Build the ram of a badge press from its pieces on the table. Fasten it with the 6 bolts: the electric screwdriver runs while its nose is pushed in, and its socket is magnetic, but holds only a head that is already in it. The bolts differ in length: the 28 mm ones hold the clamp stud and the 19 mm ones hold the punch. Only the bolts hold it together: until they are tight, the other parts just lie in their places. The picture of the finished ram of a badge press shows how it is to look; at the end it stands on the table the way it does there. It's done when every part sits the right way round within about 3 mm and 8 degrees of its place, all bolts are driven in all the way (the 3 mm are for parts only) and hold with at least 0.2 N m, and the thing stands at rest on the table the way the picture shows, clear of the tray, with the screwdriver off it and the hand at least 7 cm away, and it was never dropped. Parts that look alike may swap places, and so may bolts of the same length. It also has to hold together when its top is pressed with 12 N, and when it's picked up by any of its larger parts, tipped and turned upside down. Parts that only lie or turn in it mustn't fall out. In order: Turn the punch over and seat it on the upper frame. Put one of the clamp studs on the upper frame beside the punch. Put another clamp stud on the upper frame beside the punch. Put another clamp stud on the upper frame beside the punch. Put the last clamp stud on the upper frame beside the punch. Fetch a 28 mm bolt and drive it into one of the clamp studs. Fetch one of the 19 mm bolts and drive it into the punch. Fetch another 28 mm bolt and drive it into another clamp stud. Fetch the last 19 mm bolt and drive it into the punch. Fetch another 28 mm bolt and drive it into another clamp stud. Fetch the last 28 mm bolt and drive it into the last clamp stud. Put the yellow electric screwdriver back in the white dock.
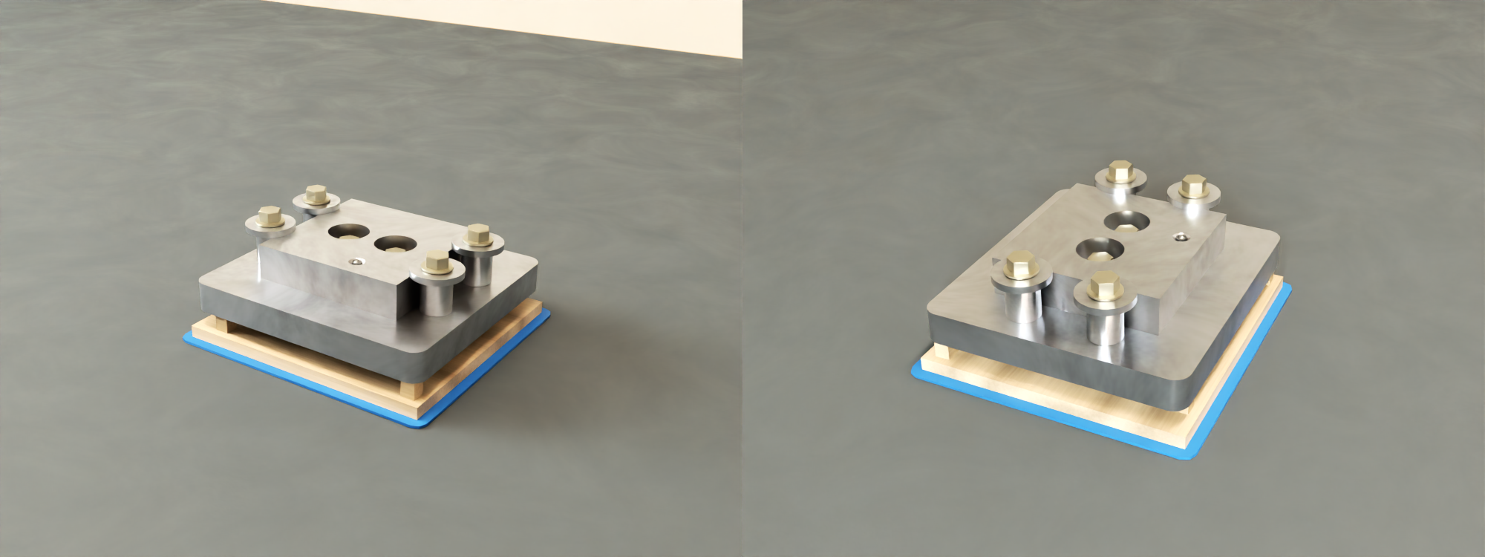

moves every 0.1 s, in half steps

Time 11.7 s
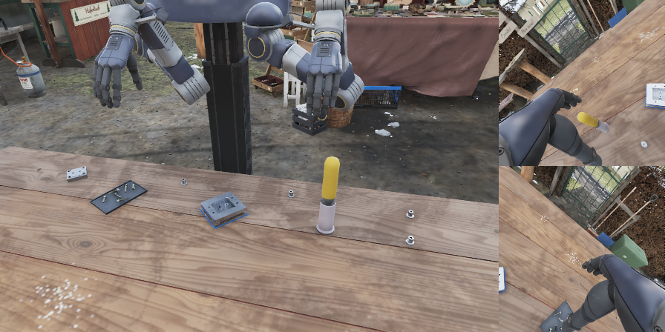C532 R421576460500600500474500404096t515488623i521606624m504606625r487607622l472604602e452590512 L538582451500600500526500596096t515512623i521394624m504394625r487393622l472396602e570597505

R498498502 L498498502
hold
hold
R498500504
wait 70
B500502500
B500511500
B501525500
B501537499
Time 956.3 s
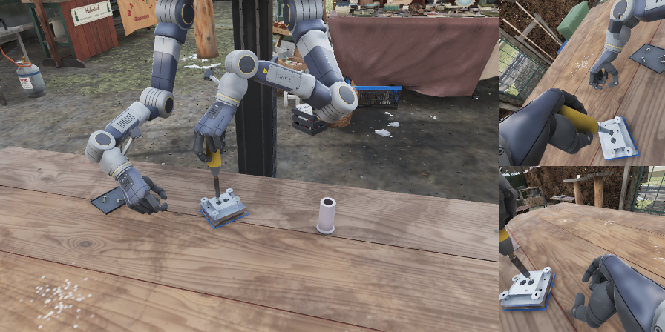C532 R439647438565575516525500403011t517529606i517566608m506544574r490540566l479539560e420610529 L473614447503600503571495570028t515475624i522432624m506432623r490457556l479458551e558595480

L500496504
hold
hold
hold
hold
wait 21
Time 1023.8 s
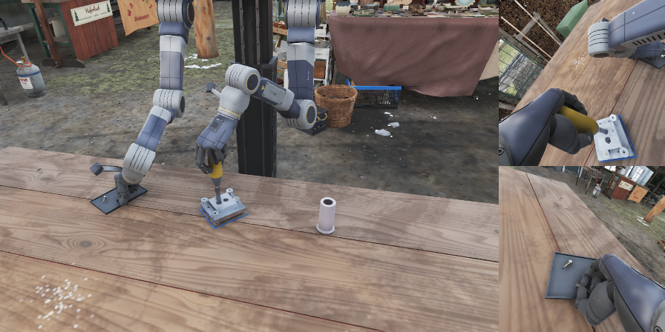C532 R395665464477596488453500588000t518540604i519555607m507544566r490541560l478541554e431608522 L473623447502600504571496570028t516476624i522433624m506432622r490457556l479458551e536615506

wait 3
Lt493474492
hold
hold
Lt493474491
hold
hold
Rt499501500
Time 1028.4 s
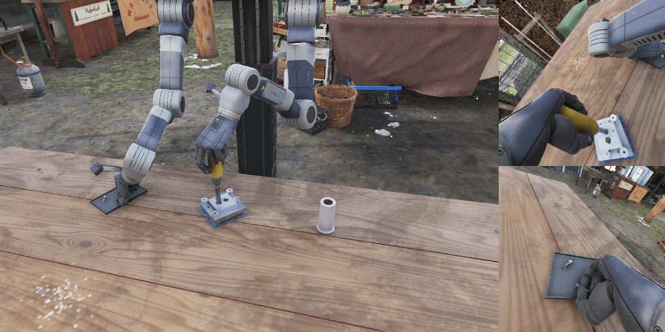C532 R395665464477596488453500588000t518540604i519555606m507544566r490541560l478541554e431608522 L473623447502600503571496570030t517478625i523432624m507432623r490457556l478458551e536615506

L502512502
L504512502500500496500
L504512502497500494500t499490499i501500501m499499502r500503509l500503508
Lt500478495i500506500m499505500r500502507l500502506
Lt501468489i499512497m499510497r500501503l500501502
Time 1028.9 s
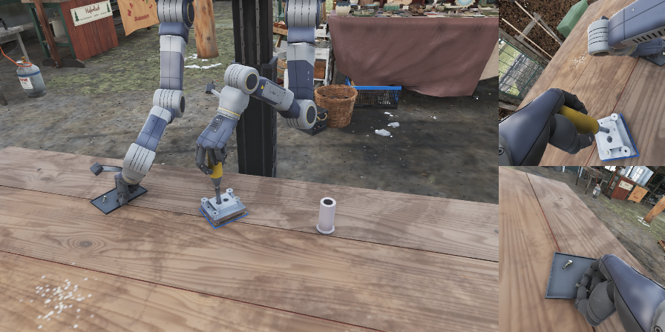C532 R395665464477596488453500588000t518540604i519555606m507544566r490541560l478541554e431608522 L473623447504600502571496570030t517477625i523431625m506431624r490460562l478461557e536615506

Li498513496m500511496r500499497l501499498
Lt501468489i498515496m500512496
L502510500r500499497l501499498
Ll500499498
Lr500499497l500500498
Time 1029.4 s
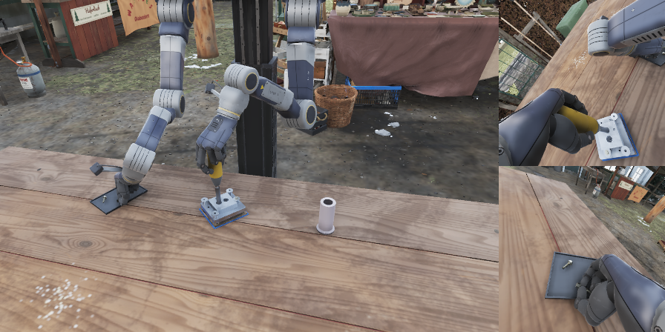C532 R395665464477596488453500588000t518540604i519555606m507544566r490541560l478541554e431608522 L473623447504600502571495570028t517476625i523433625m506432624r490458559l479459553e536615506

Ll500500498
Ll500499498
Lr500499498
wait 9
Lm500511497
hold
hold
Rt500501501
hold
hold
Li498515495
hold
hold
L502508502
L502504502
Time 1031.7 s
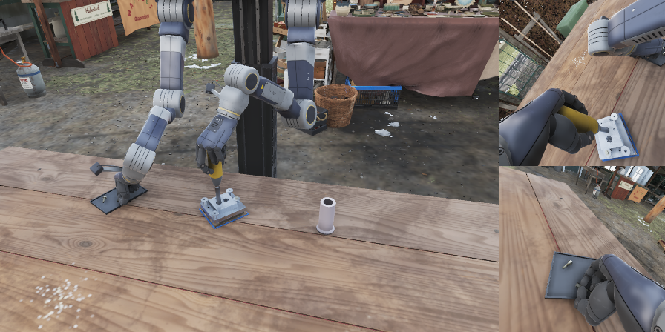C532 R395665464477596488453500588000t518540604i519555606m507544566r490541560l478541554e431608522 L473623447504600502571496570028t517476625i523433625m506432624r490457557l478458551e536615506

L500500502
L500496502
L500496502
L500498502
L500496502
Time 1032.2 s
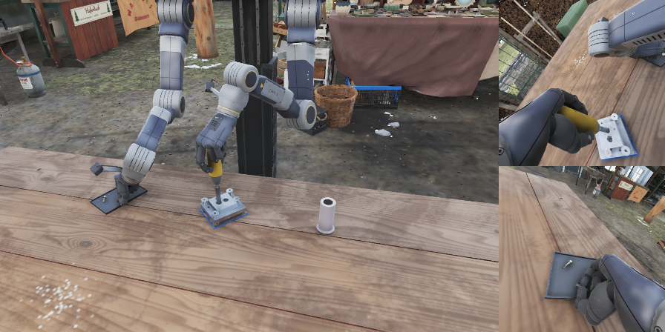C532 R395665464477596488453500588000t518540604i519555606m507544566r490541560l478541554e431608522 L473622447505600502571495570028t517476625i523433625m506432624r490457557l478458551e536615505

L500490502
L502486500
L500482502m499512495
L500486502
hold
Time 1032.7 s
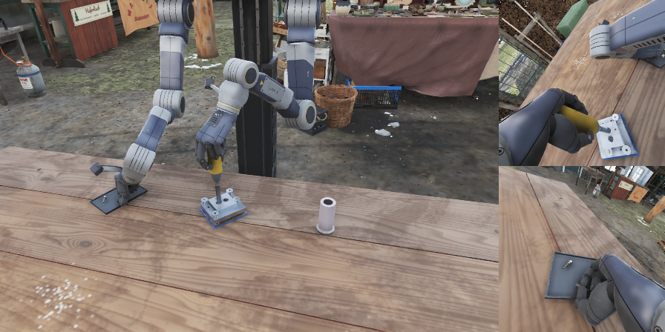C532 R395665464477596488453500588000t518540604i519555607m507544566r490541560l478541554e431608522 L473620447505600502571495570028t517475625i523433625m506432624r490457557l478458551e535614504

Lm500511496
L500498502
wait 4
Lt500469489
hold
hold
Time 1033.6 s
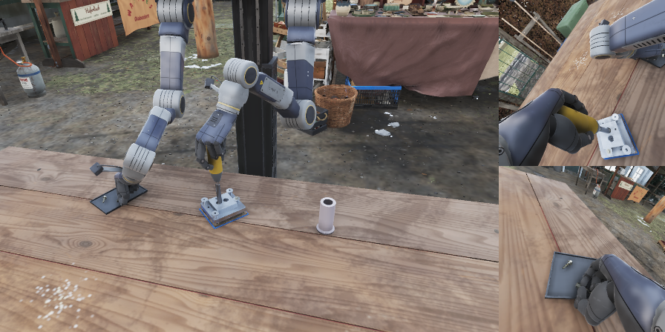C532 R395665464477596488453500588000t518540604i519555606m507544566r490541560l478541554e431608522 L473620447505600502571495570028t517475625i523433625m506432624r490457556l478458551e535614504

Lt501469489
hold
hold
hold
hold
hold
hold
hold
hold
hold
hold
hold
Li498516495
hold
hold
hold
hold
hold
hold
hold
hold
hold
hold
hold
Rt499500500
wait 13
Li498516494
L500492502
R502502504 L502486502
R502494504 L504480502502498502500m501511496
R504484502t499501501 L508474501504494504500
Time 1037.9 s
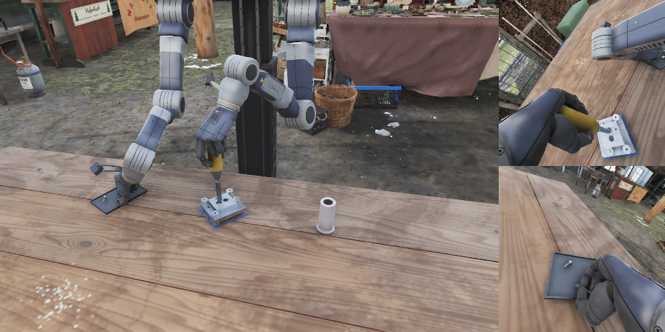C532 R395665464477597488453500588000t518539604i519555607m507544566r490541560l478541554e431608522 L473618447505600503571495570028t517475625i523433625m506432624r490457556l478458551e535614503

R506470499500494500500t500503499i501496498r500500499l500500499 L518474500509486507500
R510458499498488498500m500500499r500501498 L528478501515478510500
R524456499496478498500t501505498i501495497m500501498l500501498 L534486502519470512500
R538460498494468499500r500501498 L539490504522466514500
R550468496494456499500m500501498r500501498l500501498 L541496503524464515500
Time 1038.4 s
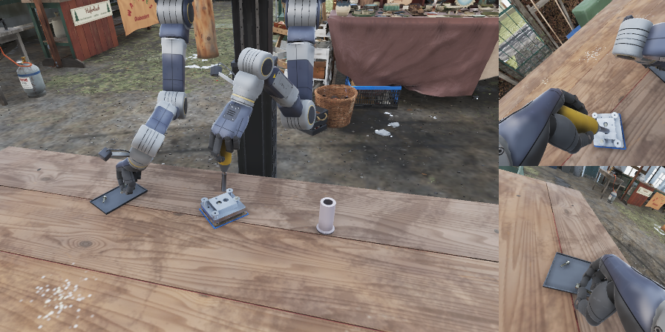C532 R402654463482596480436504577000t518539605i519555607m507545565r490543557l478542552e432612527 L481613448490598519552489585028t517475625i523433625m507432624r490457556l478458551e536614503

R558474495492448499500 L541498503524464515500
R562478493492444497500 L543500503526464513500
R561482489492442497500m500500499 L545500505526462513500
R559484489490442497500 L545502503524462515500
R558484493490444497500 L543506503524464515500
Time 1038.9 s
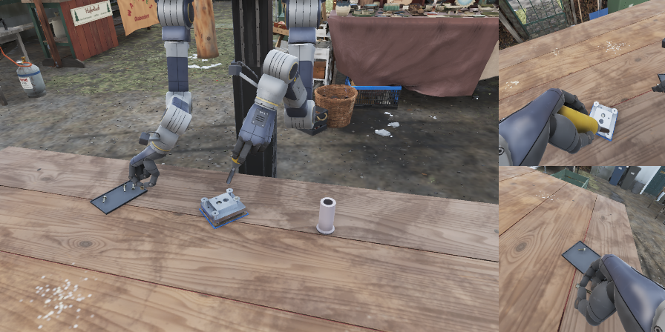C532 R419649459498594467406510533000t518540605i519555607m507545563r490543556l478542551e435617541 L492614449467588533522473594028t517475625i523433625m507432624r490457556l478458551e537615507

R556484494492444497500 L545506503524464515500
R555486492492442497500 L543506505524464515500
R555488492490442497500 L545508503524462513500
R558490493490444497500 L545510505526462513500
R557490491490444497500 L545510507526464515500t502469490
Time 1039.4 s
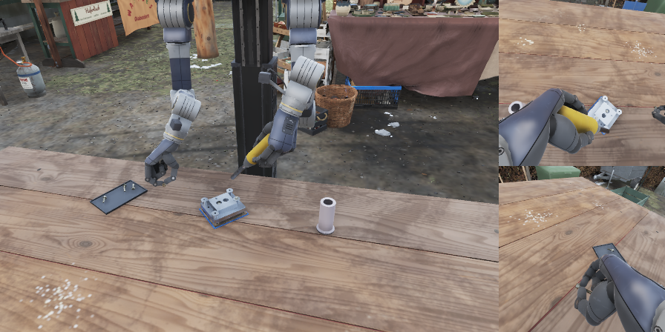C532 R436646457520591464403513479000t518540605i519554607m507545563r490543556l478542551e436620554 L503617450442573536495452588028t517475625i523433625m507432624r490457556l478458551e539617512

R559490487490444497500i501495498 L545510507524464515500
R559494487492444497500 L543510505524464515500
R557496487492442497500 L541510505524464515500t502470489
R555494490490442497500 L541514505526462513500
R557492489489444495500 L541516505526462513500
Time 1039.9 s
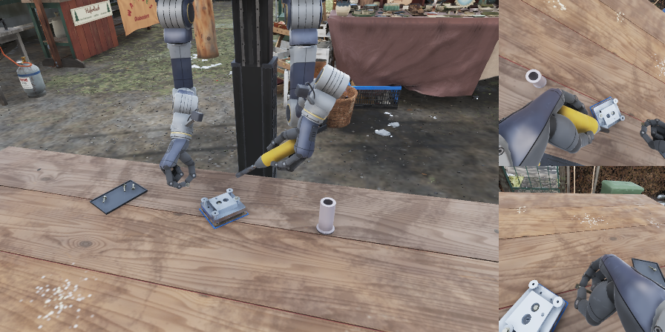C532 R452644453539588473428511431000t518539605i519554607m507545563r490543556l478542551e437620560 L514620450421555527475431568028t517475625i523432625m507432624r490457556l478458551e540618518

R559494489491444495500 L541516507524464515500
R559498485492442497500 L541516507524464515500i498517494m499512495
R559502485490442497500 L541518507524464515500
R559506487490444497500 L541518509524464515500
R559508487492444497500 L537520510524466513500
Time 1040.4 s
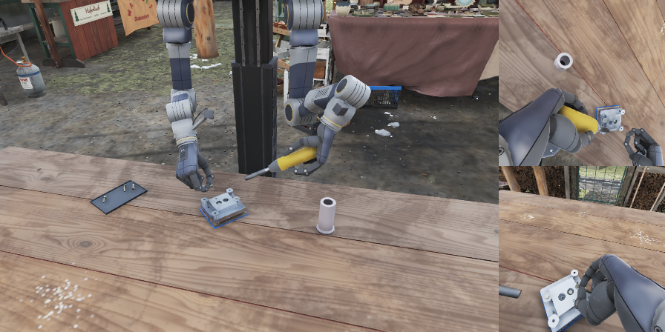C532 R468644450551585489469506405000t518539605i519554607m507545563r490543556l478542551e436620556 L524624451409539510468416543028t517475625i523432625m506431624r490457556l478458551e540619522

R559508487492446497500t501506497i501495497 L531522508521468512500
R547514490492454497500 L519526508517474510500
R536524496494464497500 L505526507511480509500
R522530499498478498500 L491524505507488505500
R508530501500488498500 L482524504
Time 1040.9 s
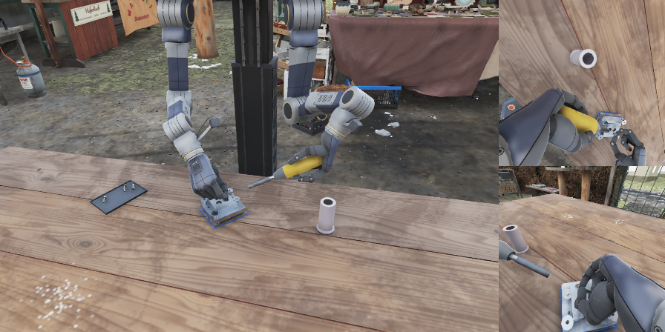C532 R479649448554584504506501400000t518540605i519554607m507545563r490543556l478542551e434619548 L527631452405530494469408524028t517475625i524432625m506431624r490457556l478458551e539620528

R502524500 L482518502
R500516500 L488510501
hold
R500502502498500500500 L498500502
hold
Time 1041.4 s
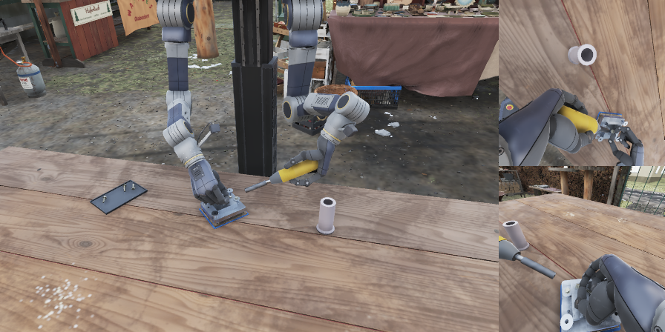C532 R480653447555584505508500400000t518540605i519554607m507545563r490543556l478542551e433618547 L525634452405531494469408523028t517475625i524432625m506431624r490457556l478458551e539620530

Lt502471490
R498498502
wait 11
Li497518494
hold
hold
hold
hold
Li498517494
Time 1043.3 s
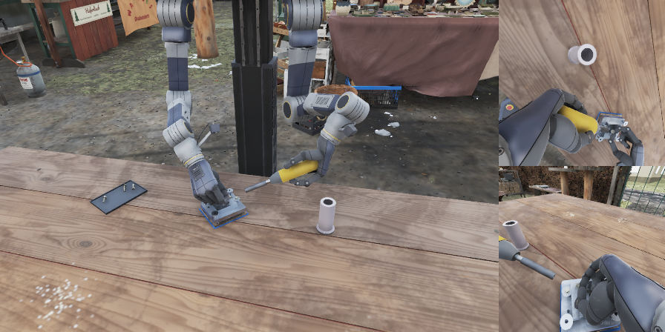C532 R480653447555584505508500400000t518540605i519554607m507545563r490543556l478542551e433618547 L525634452405531494469408523028t517475625i522432625m506432624r490457556l478458551e539620531

Rt502506497
hold
hold
Rt501506497
hold
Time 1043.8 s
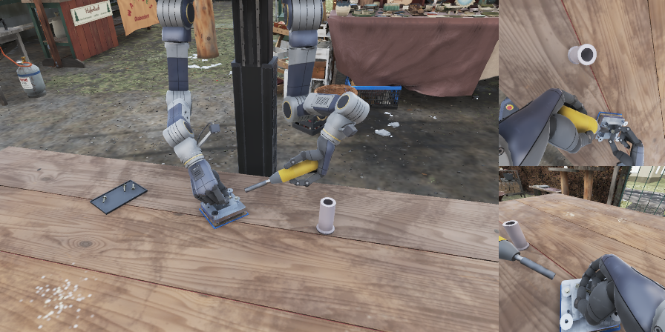C532 R480653447555584505508500400000t518540606i519554607m507545563r490543556l478542551e433618547 L525634452405531494469408523028t517475625i522432625m506432624r490457556l478458551e539620531

hold
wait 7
Ri501495498
hold
Lt501471490
Ri500495497
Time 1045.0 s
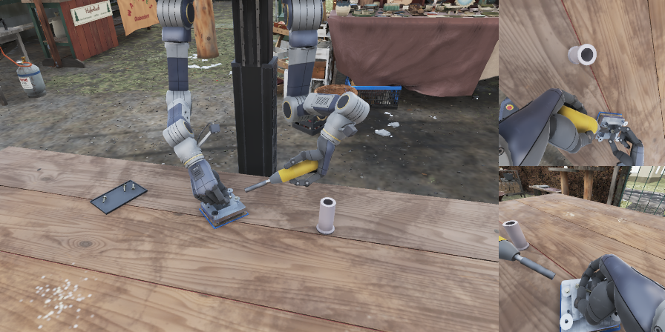C532 R480653447555584505508500400000t518540606i520554608m507545563r490543556l478542551e433618547 L525634452405531494469408523028t517475625i522432625m506432624r490457556l478458551e539620531

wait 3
Rt501506496
hold
hold
R496502502 L494500501
R490506501 L488504499
